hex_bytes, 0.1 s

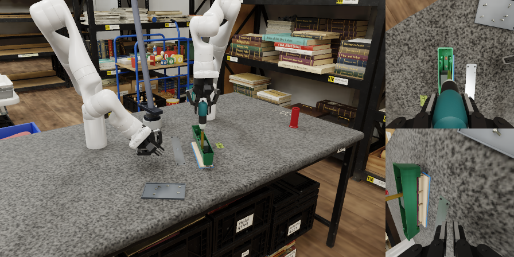R -130 534 1111, 52 74 43, -69 66 -30, 9. L 42 391 1185, 0 100 0, -99 0 -15, 37. Camera 628, 0 37 93, 100 -1 0

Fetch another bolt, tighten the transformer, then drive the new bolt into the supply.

84D80D7F17BD83493DE417FF7FB801800800800AF1
